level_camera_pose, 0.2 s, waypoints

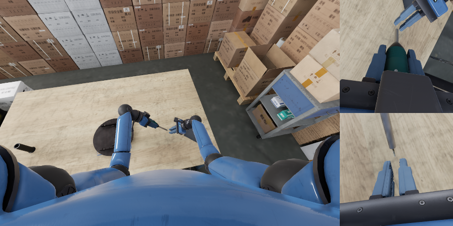R 10 903 364, -69 72 -2, -3 0 100, 14. L -105 775 361, 60 80 2, 51 -36 -78, 36. Base. Camera 993, 0 87 50, 100 0 0
R503726341431572498497500600014 L474694340560580502551464422036 B500500500

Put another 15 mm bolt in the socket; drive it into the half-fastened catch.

R504726341433573492488500599014 L467692340554584510564467430027
